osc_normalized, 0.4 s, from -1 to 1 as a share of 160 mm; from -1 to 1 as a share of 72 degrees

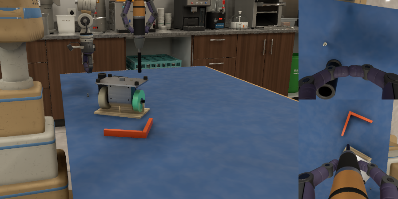R 419 -341 1075, 0 1 -100, -99 13 0, 30, tips 0 -23 146, 0 23 146. L 299 115 850, 0 0 -100, -15 99 0, 0, tips 0 8 127, 0 -5 126. Base. Camera 153 -1349 1139, 27 92 -27, 96 -29 0

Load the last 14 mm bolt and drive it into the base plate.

[-0.001, -0.003, 0.000, 0.000, 0.000, 0.000, 0.77, 0.000, 0.000, 0.000, 0.000, 0.000, 0.000, -0.141, -0.370, -0.224, 0.002, -0.005, 0.064, 1.00, 0.000, -0.038, -0.021, 0.000, 0.044, -0.030, 0.000, 0.000, 0.000]
